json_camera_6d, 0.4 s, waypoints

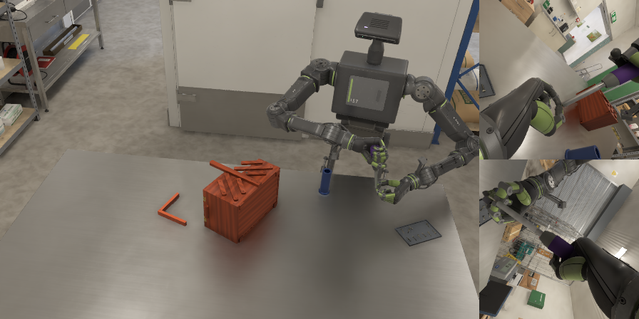R 515 23 1702, 39 69 -61, 92 -27 28, 0, tips 36 63 103, 19 35 71, 5 34 70, -9 31 65, -21 38 55. L 523 114 1857, -98 -6 20, 18 -69 70, 0, tips 18 -41 106, 20 -53 108, 7 -45 63, -11 -43 56, -22 -42 51. Base. Camera 2090, 1 -80 -60
{"right": {"position": [0.515, 0.023, 1.702], "rotation": [-0.028, 0.675, 0.738, 0.919, -0.274, 0.285], "gripper": 0.000, "thumb": [0.036, 0.063, 0.103], "index": [0.019, 0.035, 0.071], "middle": [0.005, 0.034, 0.070], "ring": [-0.009, 0.031, 0.065], "little": [-0.021, 0.038, 0.055]}, "left": {"position": [0.523, 0.114, 1.857], "rotation": [-0.093, -0.719, -0.689, 0.185, -0.692, 0.698], "gripper": 0.000, "thumb": [0.018, -0.041, 0.106], "index": [0.020, -0.053, 0.108], "middle": [0.007, -0.045, 0.063], "ring": [-0.011, -0.043, 0.056], "little": [-0.022, -0.042, 0.051]}, "base": [0.000, 0.000, 0.000]}

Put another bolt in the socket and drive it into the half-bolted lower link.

{"right": {"position": [0.516, 0.024, 1.703], "rotation": [-0.027, 0.676, 0.736, 0.919, -0.273, 0.284], "gripper": 0.000, "thumb": [0.034, 0.064, 0.103], "index": [0.021, 0.045, 0.057], "middle": [0.004, 0.043, 0.059], "ring": [-0.011, 0.043, 0.051], "little": [-0.020, 0.038, 0.055]}, "left": {"position": [0.521, 0.109, 1.853], "rotation": [-0.089, -0.719, -0.689, 0.186, -0.691, 0.698], "gripper": 0.001, "thumb": [0.020, -0.053, 0.098], "index": [0.021, -0.042, 0.100], "middle": [0.007, -0.046, 0.063], "ring": [-0.011, -0.043, 0.056], "little": [-0.022, -0.042, 0.052]}, "base": [0.000, 0.000, 0.000]}
